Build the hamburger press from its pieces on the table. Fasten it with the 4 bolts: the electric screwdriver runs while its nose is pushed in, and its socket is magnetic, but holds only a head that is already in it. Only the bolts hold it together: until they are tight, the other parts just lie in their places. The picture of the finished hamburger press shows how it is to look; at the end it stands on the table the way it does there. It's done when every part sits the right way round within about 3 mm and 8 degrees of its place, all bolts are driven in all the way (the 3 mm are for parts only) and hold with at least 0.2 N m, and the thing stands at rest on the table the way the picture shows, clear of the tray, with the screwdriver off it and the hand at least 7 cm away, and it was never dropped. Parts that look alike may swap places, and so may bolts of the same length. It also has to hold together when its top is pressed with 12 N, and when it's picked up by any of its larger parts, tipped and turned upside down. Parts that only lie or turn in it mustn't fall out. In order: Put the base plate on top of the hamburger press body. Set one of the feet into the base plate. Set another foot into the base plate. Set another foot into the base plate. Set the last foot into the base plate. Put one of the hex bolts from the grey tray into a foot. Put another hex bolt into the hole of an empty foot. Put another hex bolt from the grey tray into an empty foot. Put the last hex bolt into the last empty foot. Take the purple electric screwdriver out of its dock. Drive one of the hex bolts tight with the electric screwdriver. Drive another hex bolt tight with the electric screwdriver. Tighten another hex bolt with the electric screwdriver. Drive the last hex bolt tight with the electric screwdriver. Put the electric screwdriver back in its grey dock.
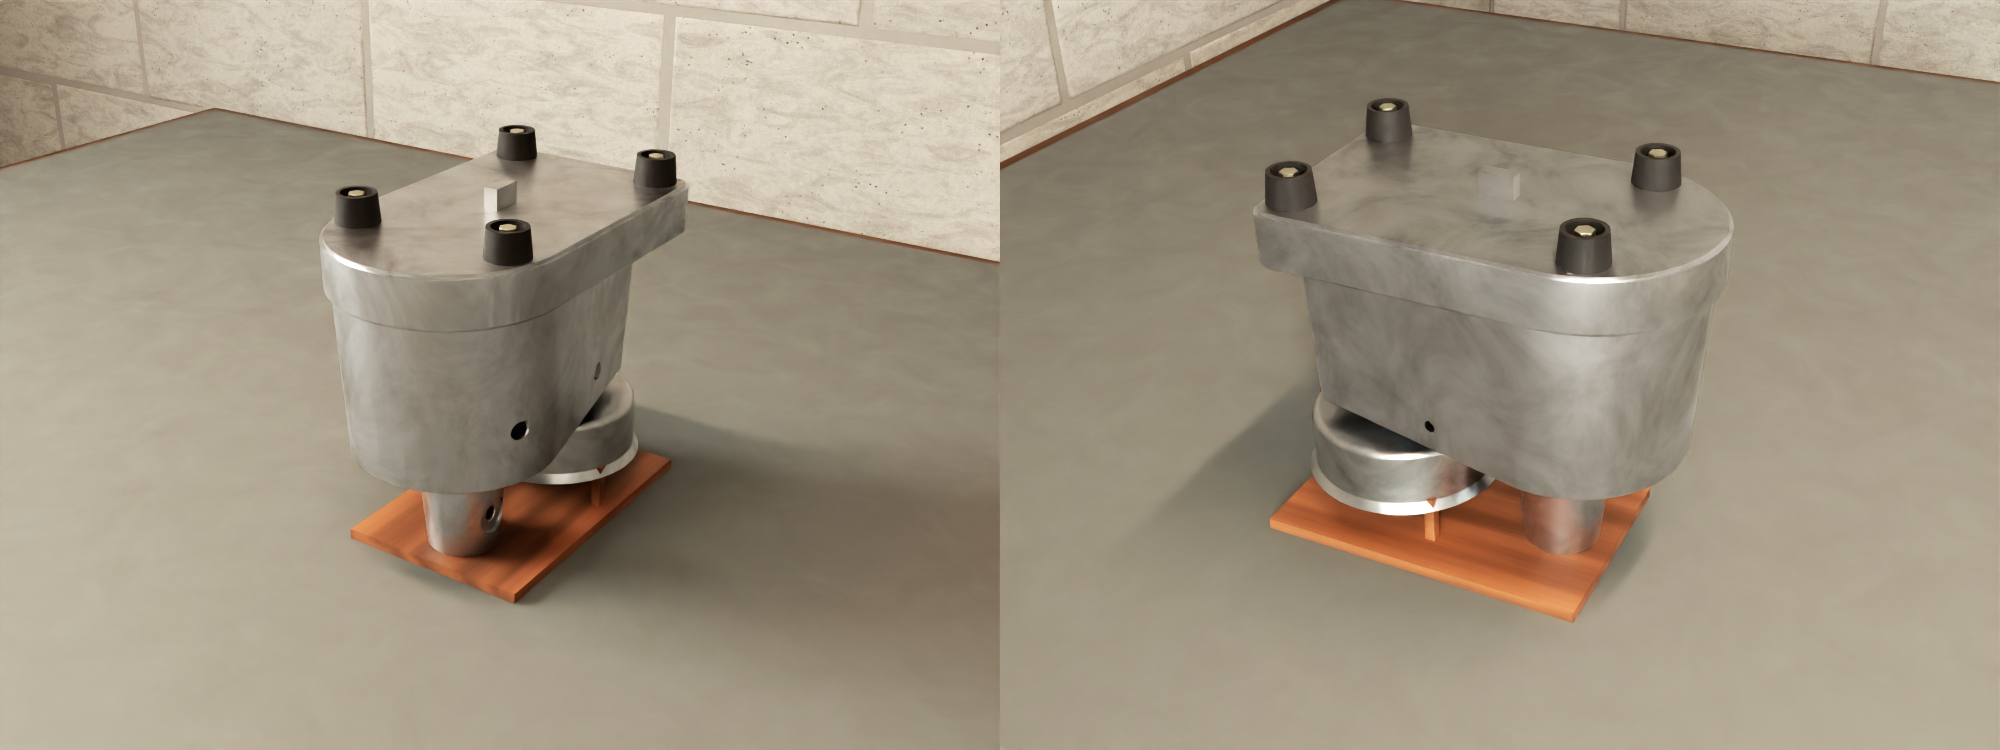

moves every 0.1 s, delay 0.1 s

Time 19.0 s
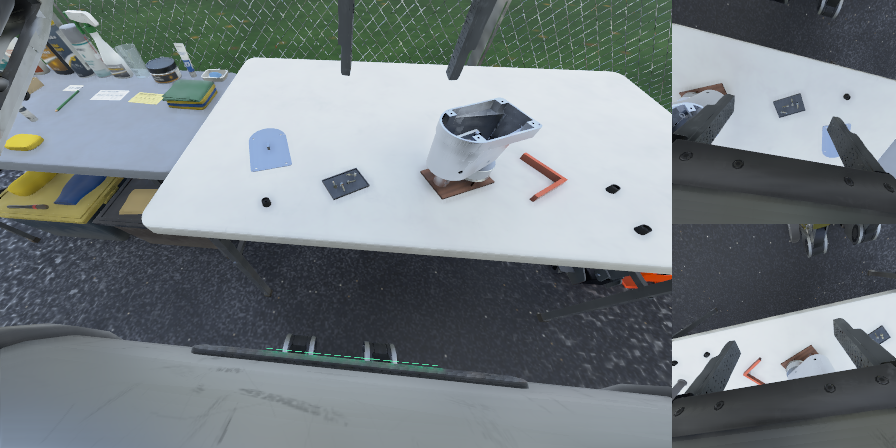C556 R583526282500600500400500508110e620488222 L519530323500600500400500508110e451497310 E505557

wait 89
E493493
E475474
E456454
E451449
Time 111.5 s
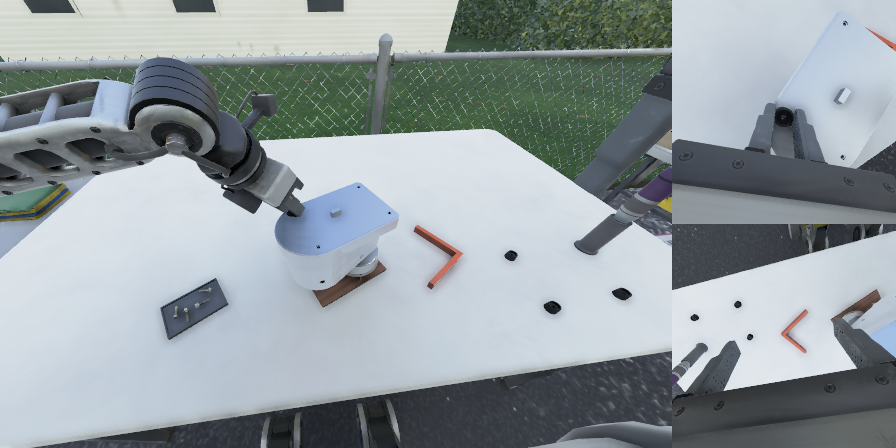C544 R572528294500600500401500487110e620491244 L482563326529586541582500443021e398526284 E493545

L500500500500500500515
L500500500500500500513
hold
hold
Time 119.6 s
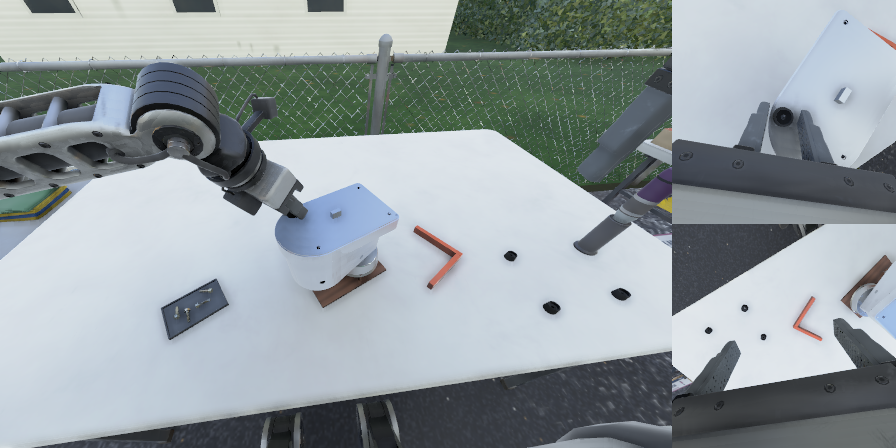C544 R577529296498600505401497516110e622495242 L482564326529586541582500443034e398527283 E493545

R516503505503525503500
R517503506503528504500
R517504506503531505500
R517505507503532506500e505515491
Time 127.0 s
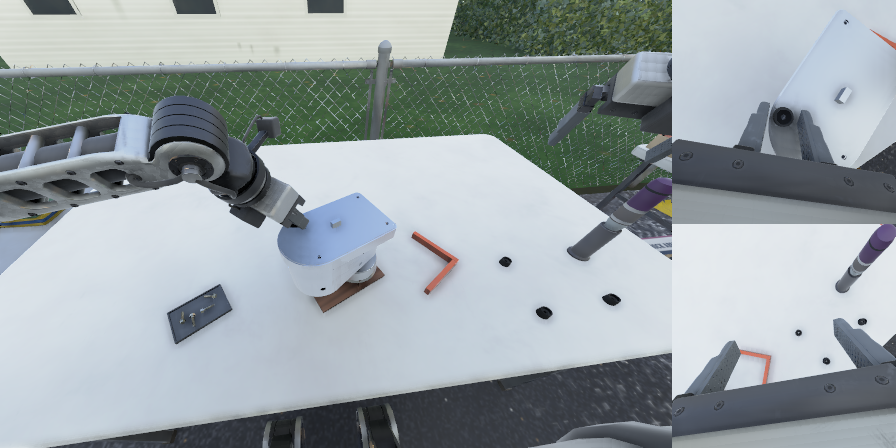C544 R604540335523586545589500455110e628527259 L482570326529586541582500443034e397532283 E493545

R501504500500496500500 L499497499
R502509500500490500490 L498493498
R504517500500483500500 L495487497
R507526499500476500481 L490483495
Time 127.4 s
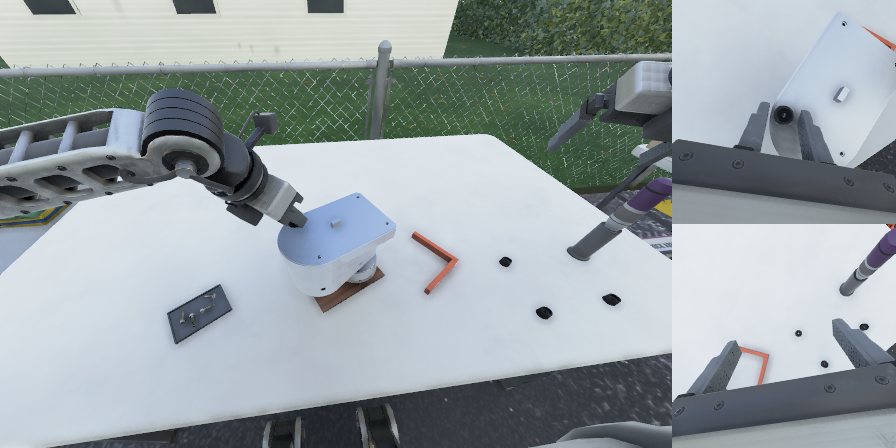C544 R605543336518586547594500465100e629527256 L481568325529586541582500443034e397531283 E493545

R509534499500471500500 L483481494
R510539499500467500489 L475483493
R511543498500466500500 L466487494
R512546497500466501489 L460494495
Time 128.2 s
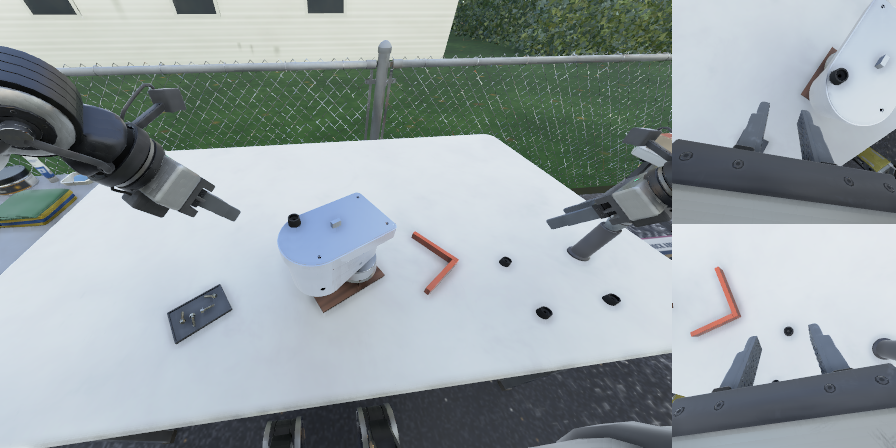C544 R614579334472587541583501556056e630523239 L453561321529586541582500443034e380529261 E493545

R507546498501472499500 L454510498
R504544500500476500496 L458509497
R500539502500482500500 L465507497
R498531502500488499500 L472506498
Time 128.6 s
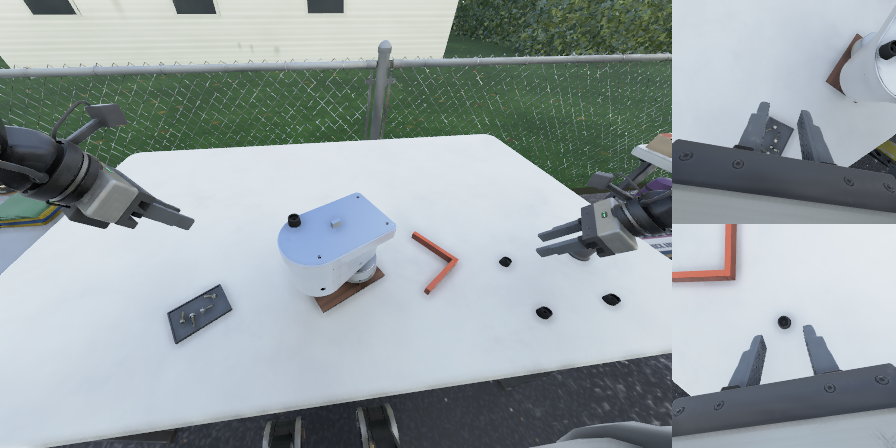C544 R616599334458587528556500583044e630528249 L434565319528587541582500443034e373531244 E493545

R498520501500494499500 L481504499
R498511501500498500500 L490502499
R499505501 L496501500
R500501500
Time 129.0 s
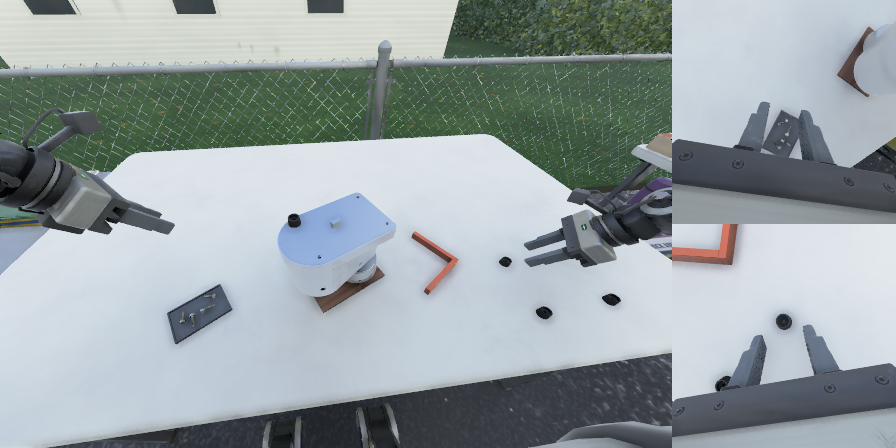C544 R615607334456587524549500587044e629531255 L427566319528587541582500443034e372530237 E493545

L500500500
hold
hold
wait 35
R500500500500500500503
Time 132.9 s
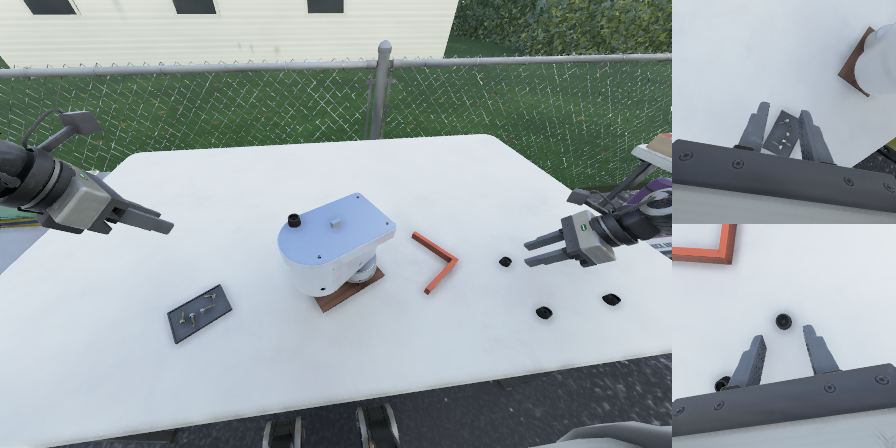C544 R615607334457587524549500587044e629531255 L427566319528587541582500443034e372530237 E493545

R499503501
R496507502500499500492
R493513504
R490518506500500500488
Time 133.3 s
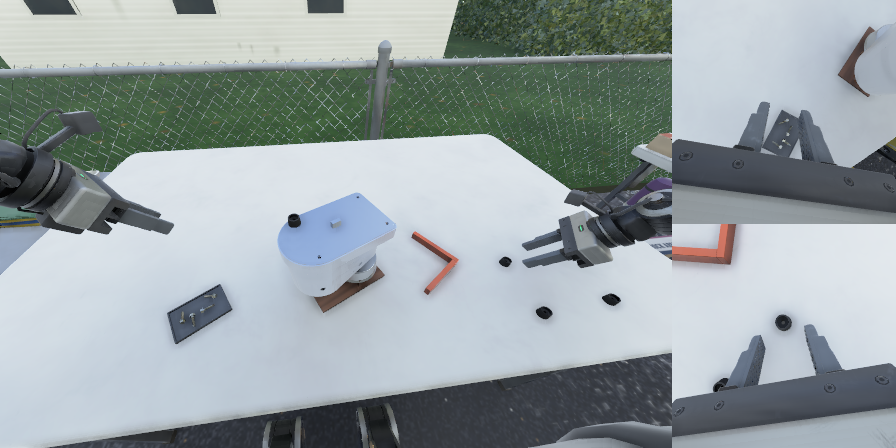C544 R614608334456587524548500588047e629532256 L427566319528587541582500443034e372530237 E493545

R489519506
R491516505500500500486
R495511503
R497506502
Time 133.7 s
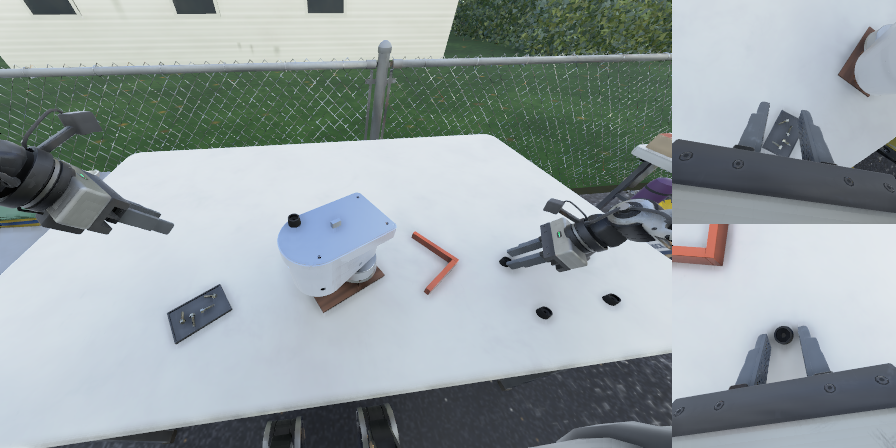C544 R610616337456587524548500588033e628535260 L427566319528587541582500443034e372530237 E493545

hold
R499501500
R500500500500500499466
hold
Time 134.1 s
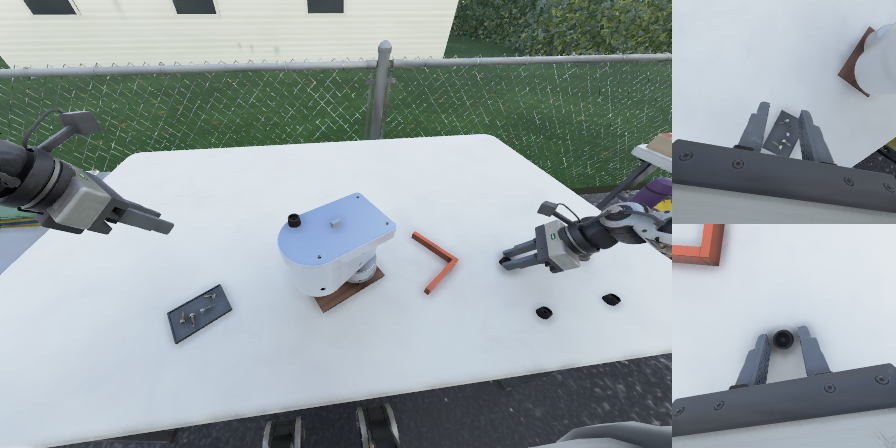C544 R609618337456587524548500588033e627536261 L427566319528587541582500443034e372530237 E493545

R500500500
hold
hold
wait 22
R500498500
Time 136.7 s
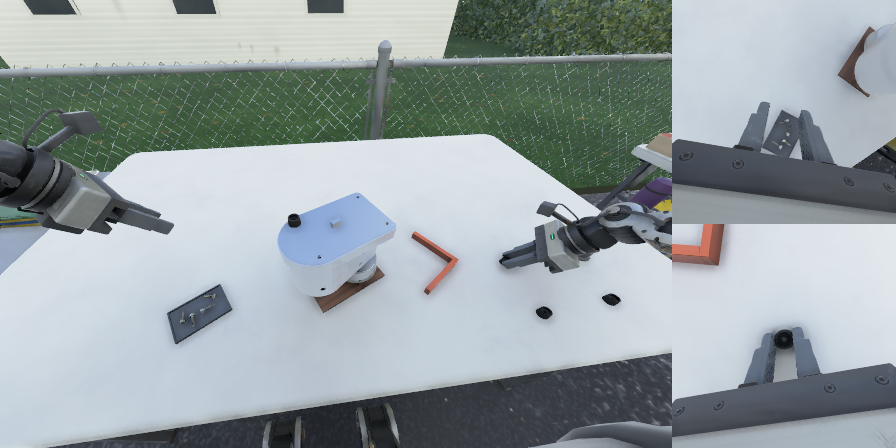C544 R609618337457587524548500588021e627536261 L427566319528587541582500443034e372530237 E493545

R500495500
R499488500
R497480500500501501500
R492472500500502501500
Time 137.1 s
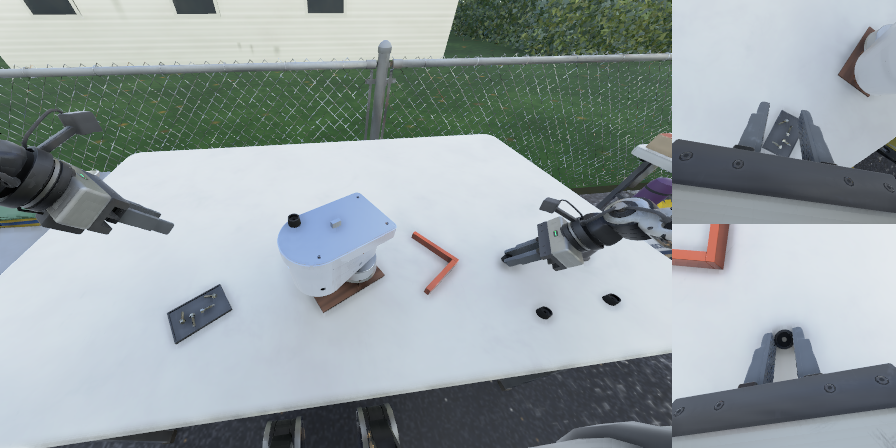C544 R609614337457587524548500587021e628535260 L427566319528587541582500443034e372530237 E493545

R488466500500502500500
R481463500500503500500
R475463500500504500500
R469466500500505500500
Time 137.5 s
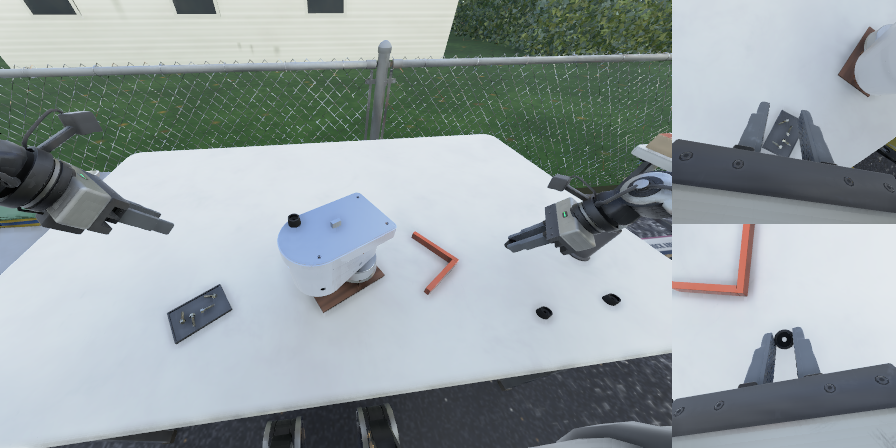C544 R603599337458587526552500585021e629531255 L427566319528587541582500443034e372530237 E493545

R465469500500505501500
R462471499500505501500
R460472499500505500500
R457474500500505500500
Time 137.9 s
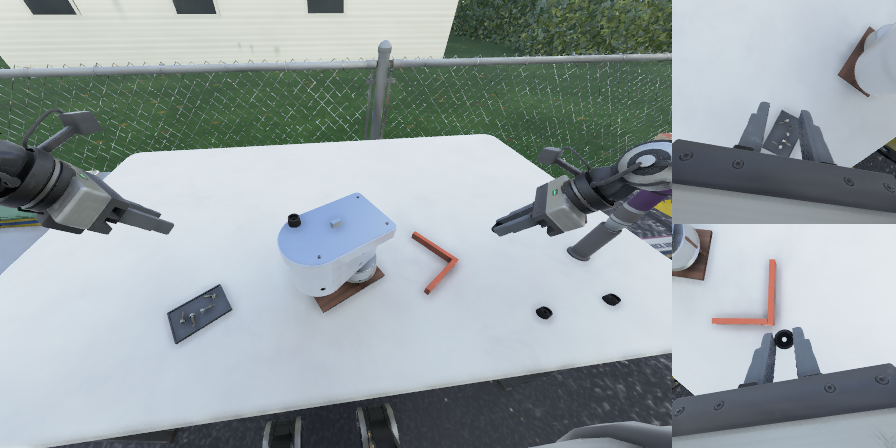C544 R587585337460587530559499581021e630529252 L427566319528587541582501443034e372530237 E493545

R455476500500505501500
R455477500500505501500
R456478500500505501500e495502523
R457479501500505500500
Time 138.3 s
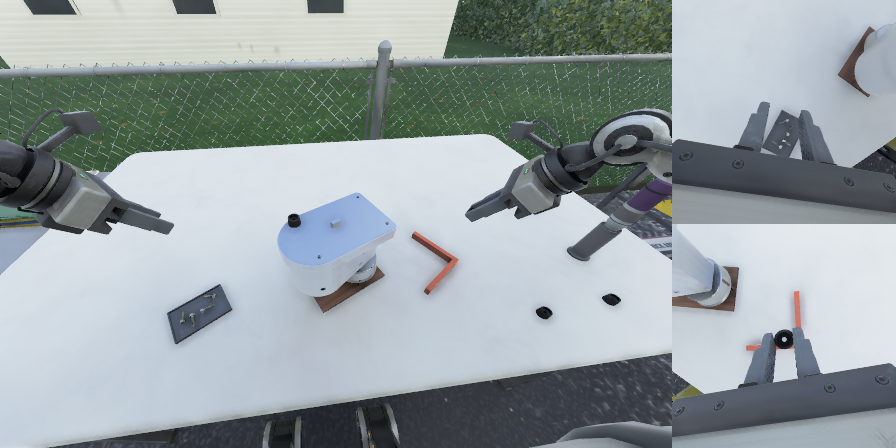C544 R567575337462587533565499576021e629530257 L427566319528587541582501443034e372531237 E493545

R457480502500505500500e490500532
R456482501499506501500
R455482501500506501500
R454484501500505500500e479497540
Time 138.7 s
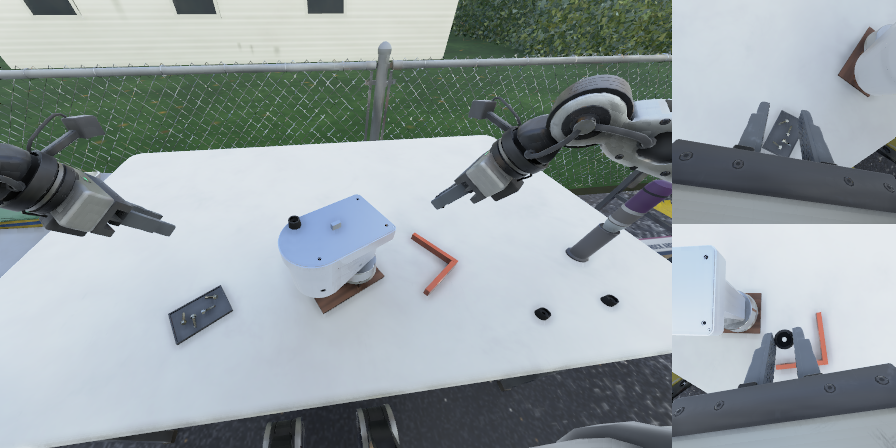C544 R548567337465587535571500571021e624531271 L427567319528587541582501443034e372531237 E493545

R455485501500505500500
R456488503500505500500
R457493505500505500500e469495537
R461497506500504500500 Le500502500
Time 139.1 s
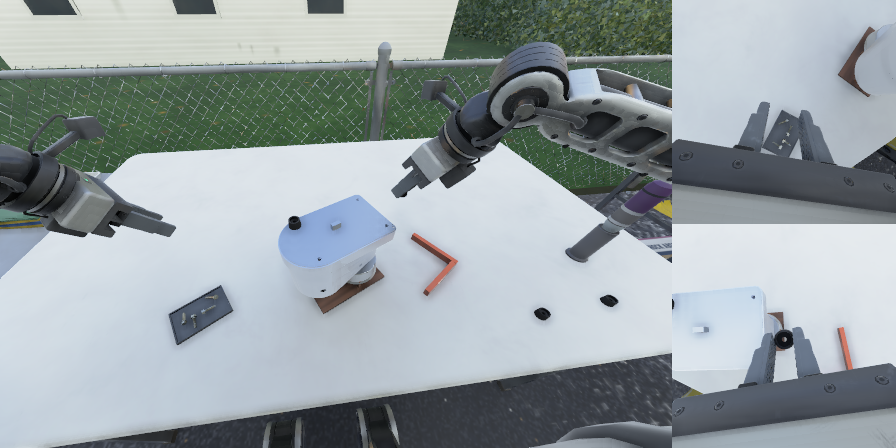C544 R529562338468587538576500565021e613531288 L427568319528587541582501443034e372531237 E493545

R467501505501503501500e474497524
R477504505500502501500
R487503504
R494504502500500500500
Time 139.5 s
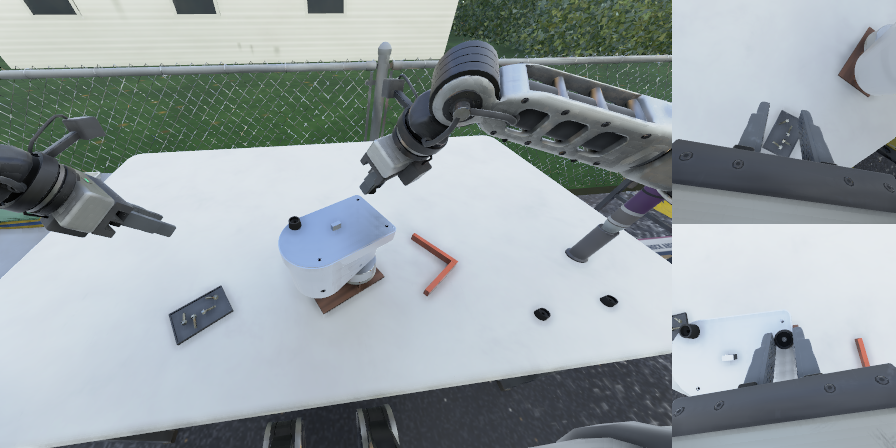C544 R516562340469587539579500562021e602529299 L427568319528587541582501443034e372531237 E493545

hold
hold
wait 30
R499501501
R498504503
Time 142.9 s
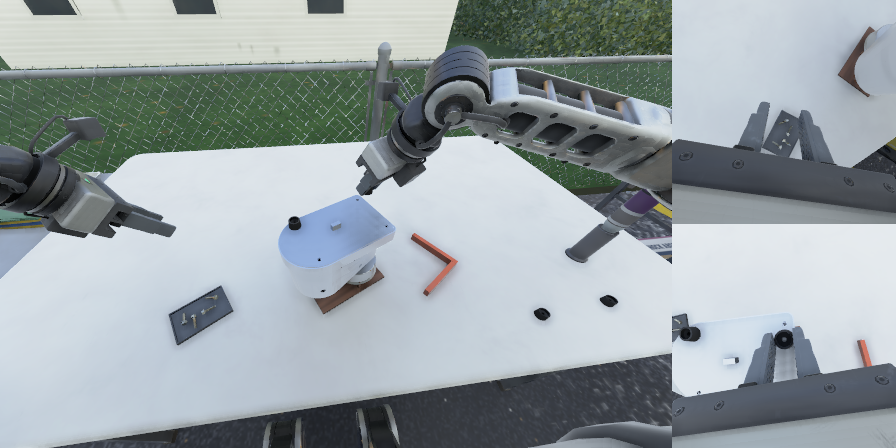C544 R515563341469586540578500562021e600530300 L427568319528587541582500443034e372531237 E493545

R496508506
R494512508
R493513508
R494512507
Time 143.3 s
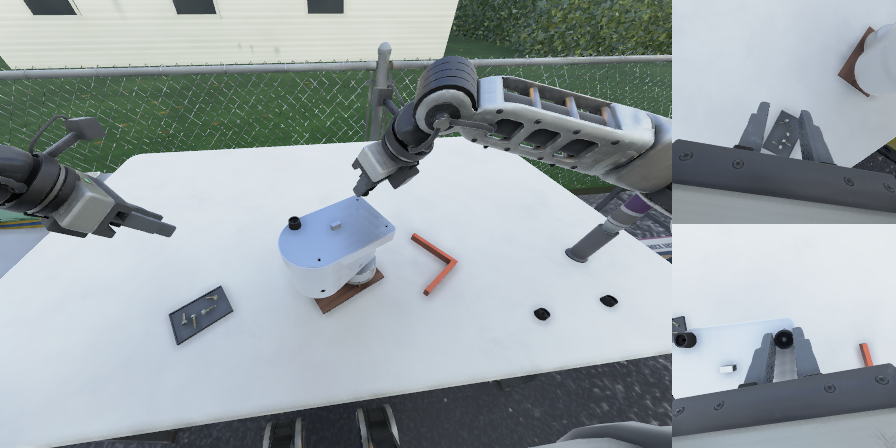C544 R513566343469587539578500562021e599531301 L427568319528587541582501443034e372531237 E493545

R496510504500501500500
R499508501
R500506501
R500504500
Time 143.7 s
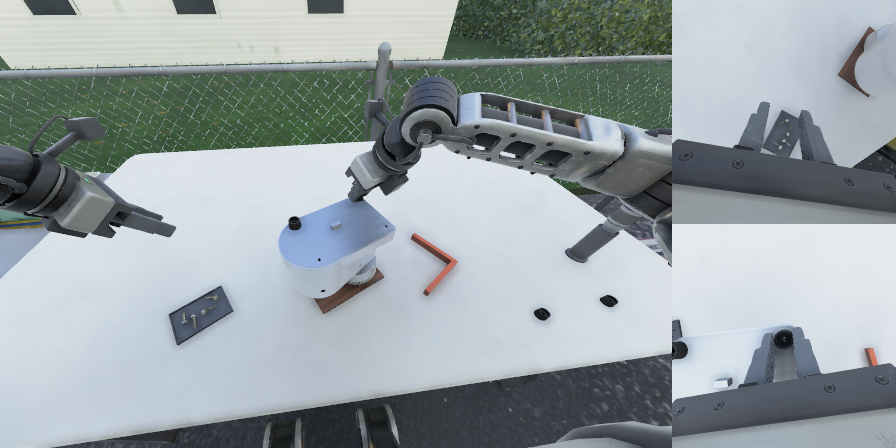C544 R512571345469587540579500561021e597533303 L427568319528587541582500443034e372531237 E493545

hold
hold
R501500500500500500515
R501500500500500500513
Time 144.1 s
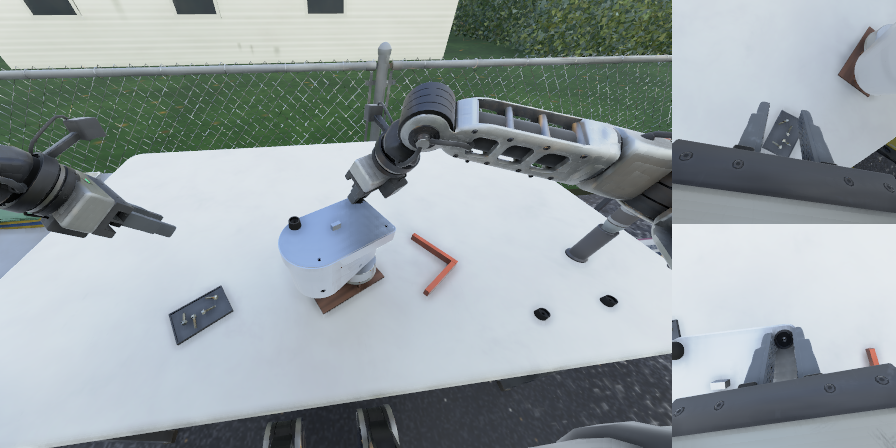C544 R511572345469587540579500561021e597534302 L427568319528587541582500443034e372531237 E493545

R500500500
hold
hold
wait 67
R500498500
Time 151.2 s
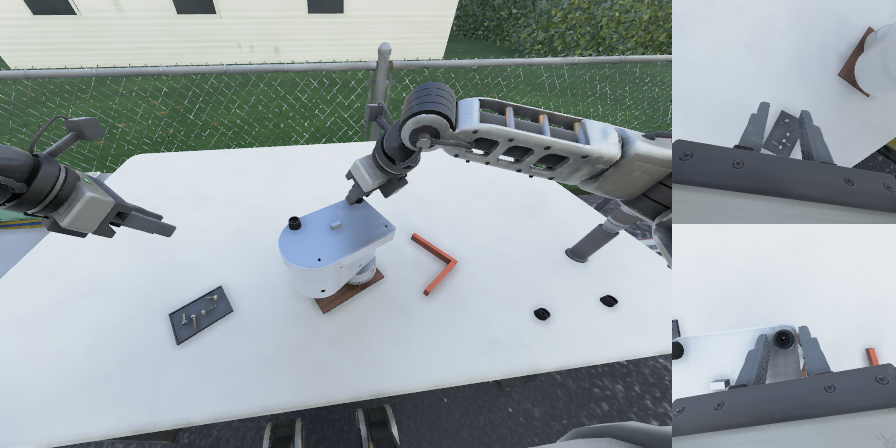C544 R512572345469587540579500561034e597534302 L427568319528587541582500443034e372531237 E493545

R501495499
R504491497500499500500
R508486494500497500500
R515485491500494500500
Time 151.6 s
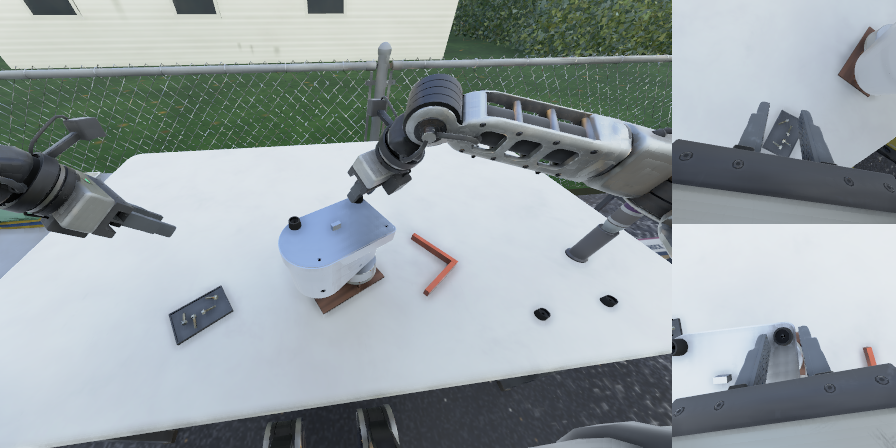C544 R513569344469587539578500562034e598533302 L427568319528587541582500443034e372531237 E493545

R524486488500491500505
R533492486500487500500
R539500485500485500500
R542506484499485500500
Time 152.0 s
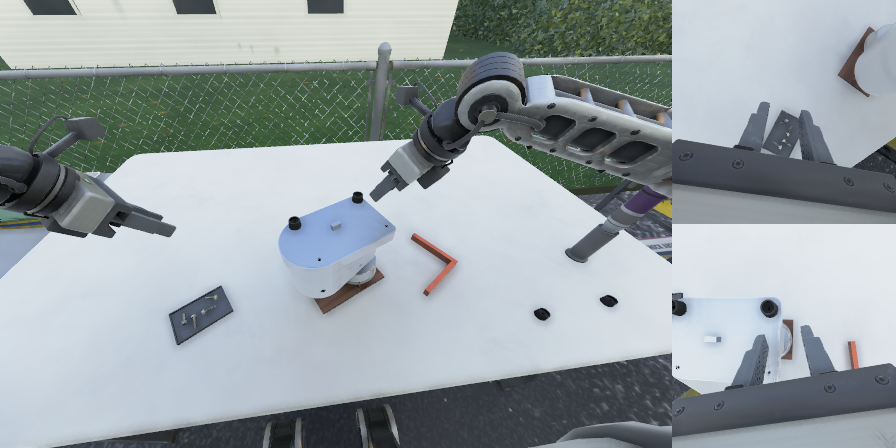C544 R525564339463586534567499574039e608531294 L427568319528587541582500443034e372531237 E493545

R543510484499485500500
R543512485500485500500
R543514486500486500500
R543515486500486500500
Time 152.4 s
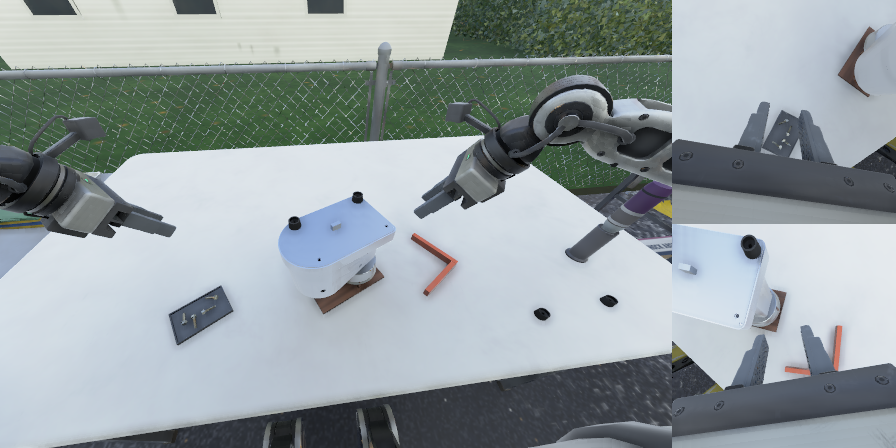C544 R544569332456586525549500587039e622532275 L427568319528587541582500443034e372531236 E493545

R543516486500486499500
R544517486500486499500
R545518485500486500500
R545518486500486500500
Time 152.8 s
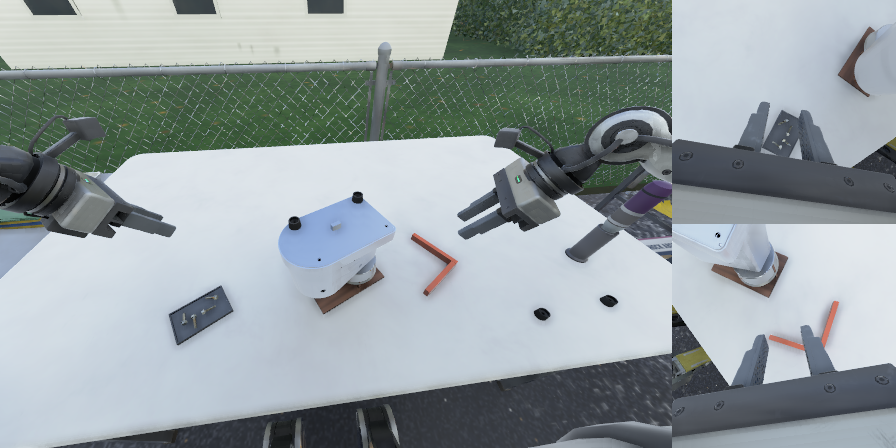C544 R563576326452587516531500595039e628530259 L427568319528587541582500443034e372531236 E493545

R545518486500486499505
R544518486500486499500
R543518485500486500500
R542519485500486500500
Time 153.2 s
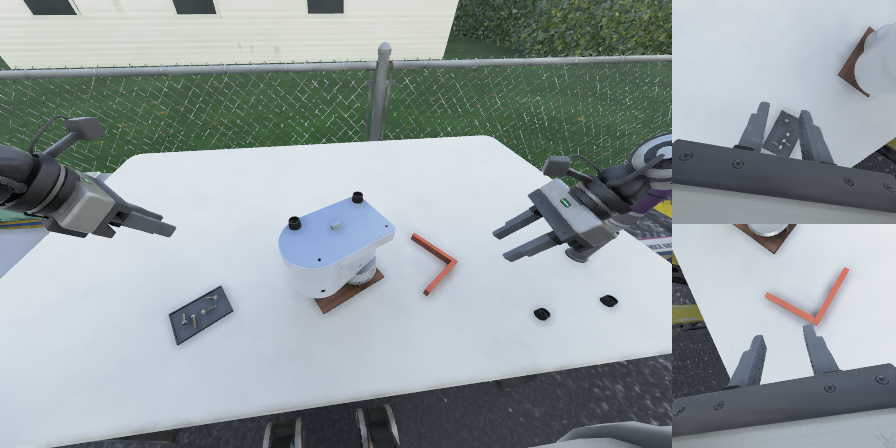C544 R582584320450587506510500599044e630527249 L427568319528587541582500443034e372531237 E493545

R542520486500487499500
R542521486500487499500
R542522486500486500500
R540524485500487500500
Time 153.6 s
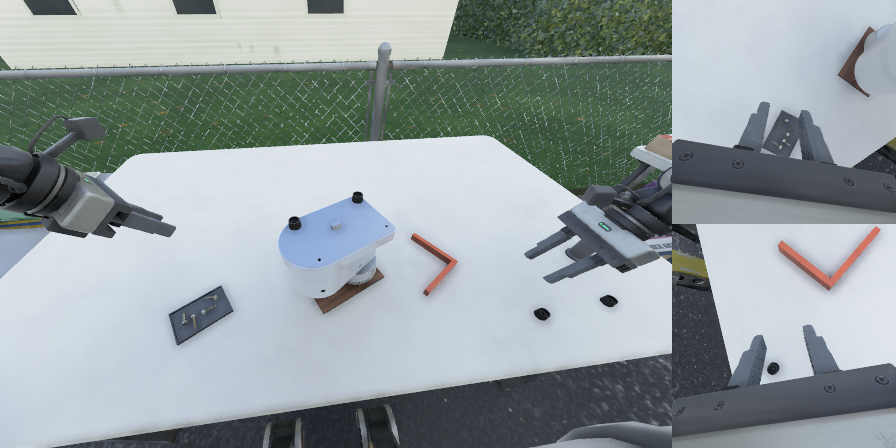C544 R601593313450587496490500600044e630526246 L427568319528587541582500443034e372531237 E493545

R537527485500487499500
R530526486500489499500
R522524488500492500500
R513518492500495500500
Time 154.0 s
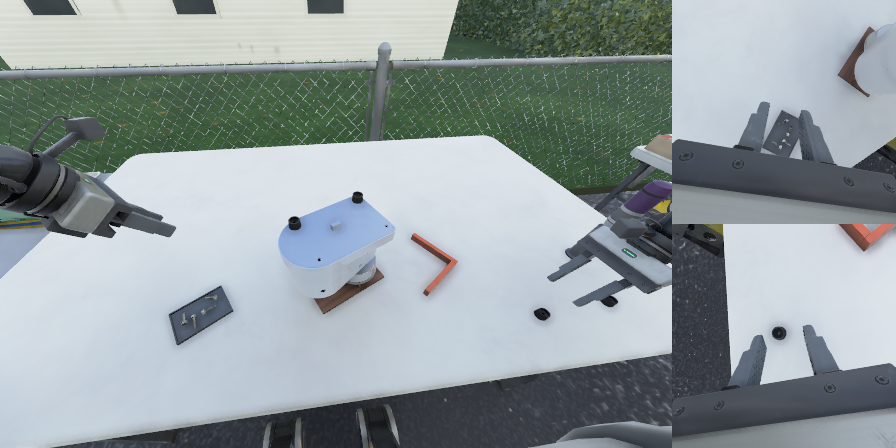C544 R616604307452587487473500596044e630528249 L427568319528587541582500443034e372531236 E493545

R506513496500497499500
R502507498
hold
hold
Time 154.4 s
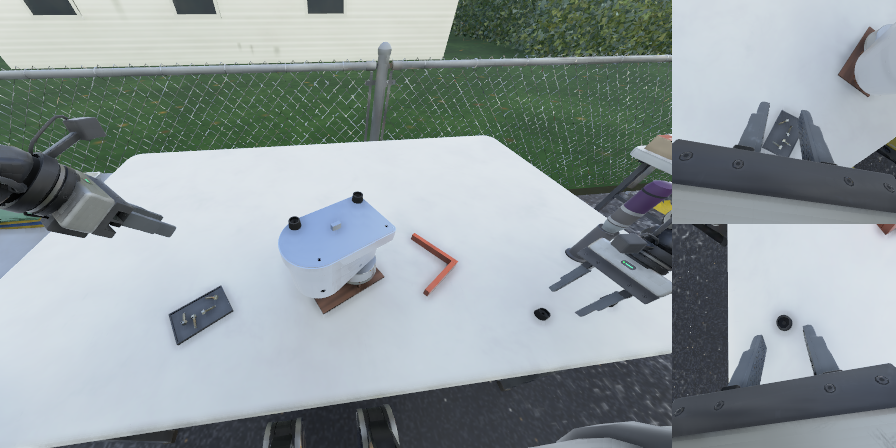C544 R618608305452587485469500595044e630529251 L427568319528587541582500443034e372531237 E493545

hold
hold
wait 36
R500501500500500500503
R498504499
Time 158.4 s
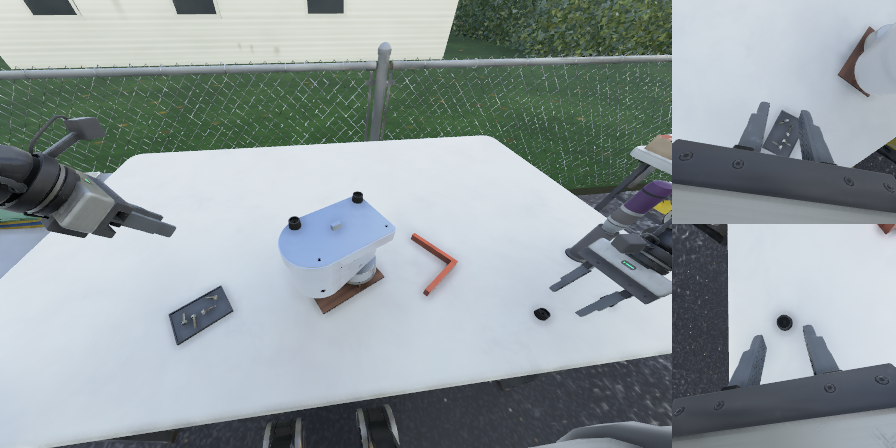C544 R618608305453587485470500595045e630529250 L427568319528587541582500443034e372531237 E493545

R495509499500500500492
R491515498
R489519497500500500496
R490518497
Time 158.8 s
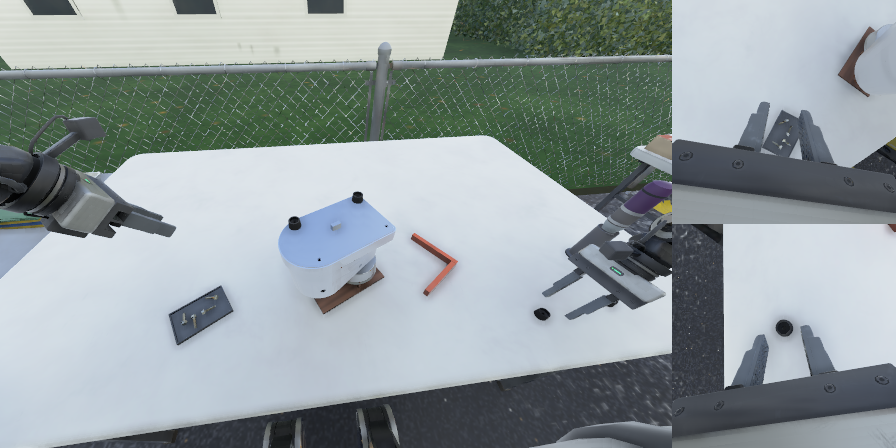C544 R616613304453587485469500595035e630530251 L427568319528587541582500443034e372531237 E493545

R492515498
R494510499
R497505499
hold
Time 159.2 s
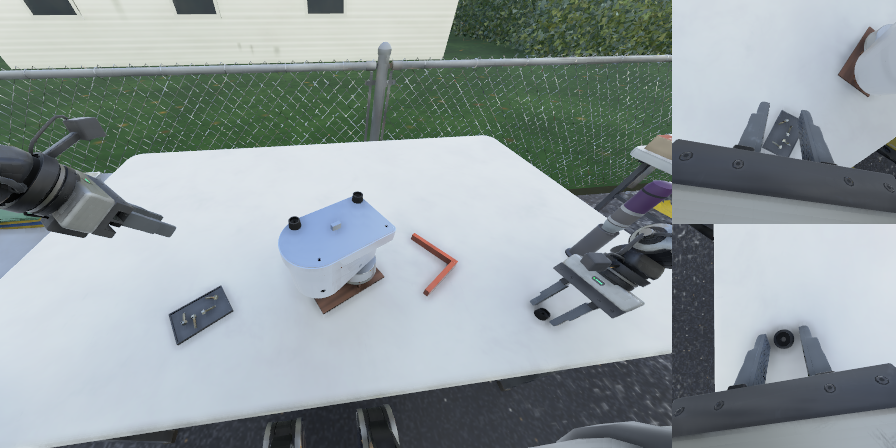C544 R612619304453587485469500595035e629531253 L427568319528587541582500443034e372531237 E493545

R500500500500500500503
R500500500500500500465
hold
hold
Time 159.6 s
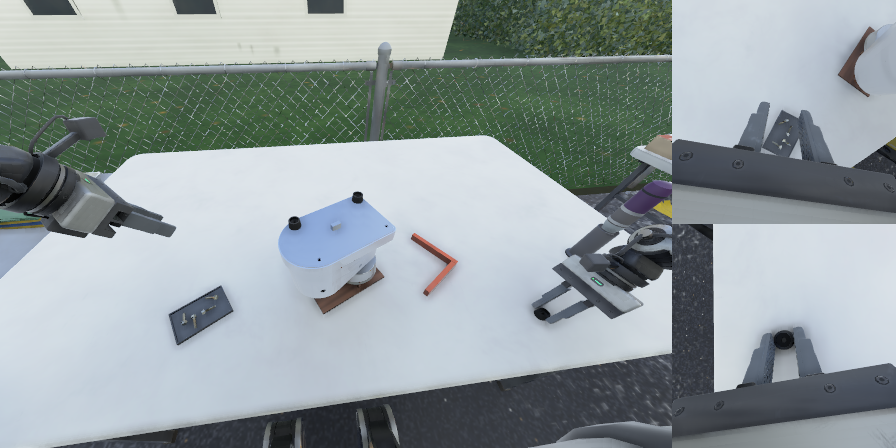C544 R612619303453587485469500595021e629531253 L427568319528587541582500443034e372531237 E493545

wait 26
R500498500
R500496500
R499490500
R498481501500501500500
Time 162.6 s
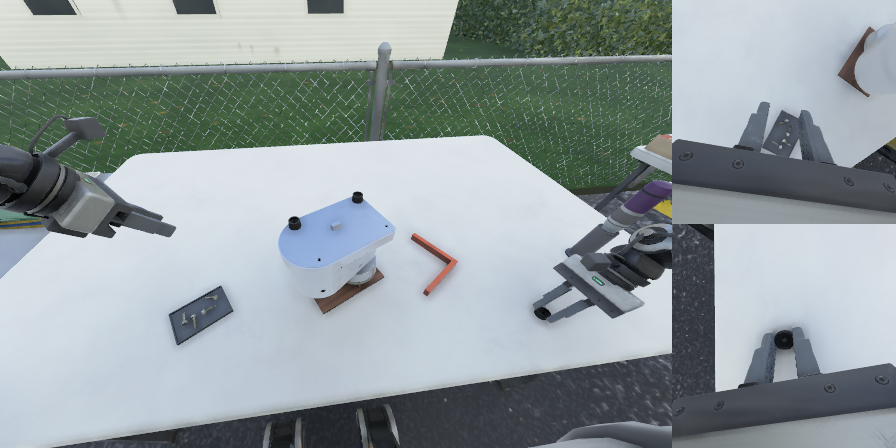C544 R612618303453587485469500595021e630531252 L427568319528587541582500443034e372531237 E493545

R494473501500502500500
R490466502499502500500
R484462504500504501500
R477461506500505501500
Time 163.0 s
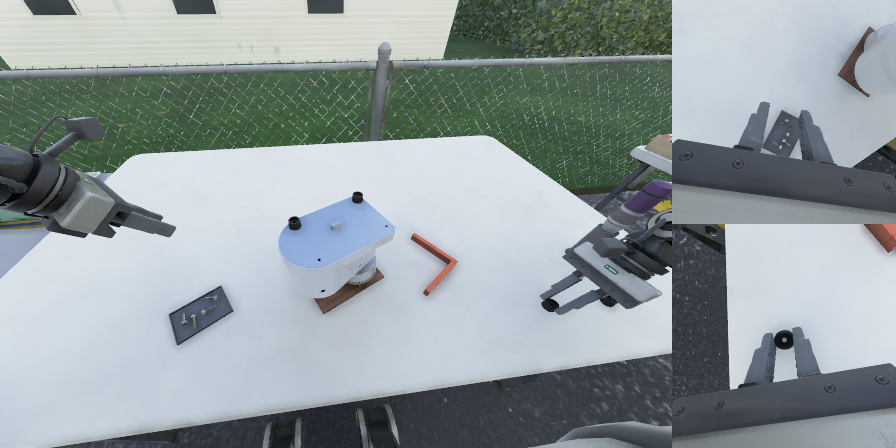C544 R610607304453587486472500596021e630527248 L427568319528587541582501443034e372531237 E493545

R471462508500506500500
R467465509500506500500
R464469510500506501500
R463472510500507501500
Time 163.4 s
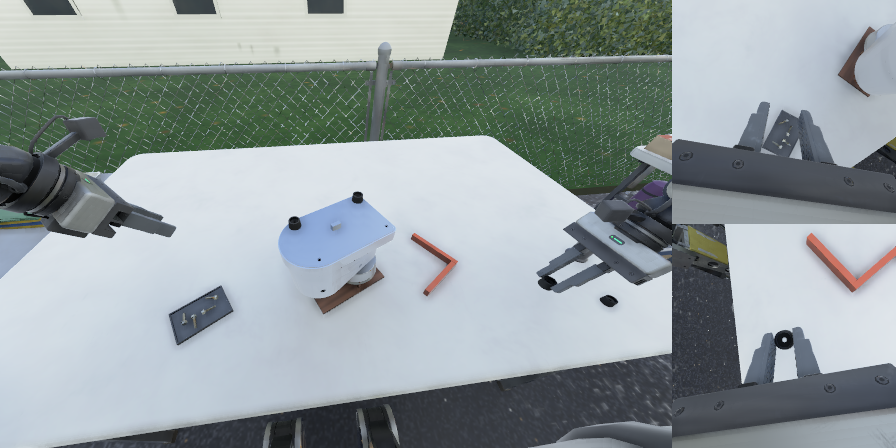C544 R598591307452587490480500598021e630524243 L427568319528587541582500443034e372531237 E493545

R461473511500507501500
R458474511500507501500
R457475511499507500500
R457476511500507500500
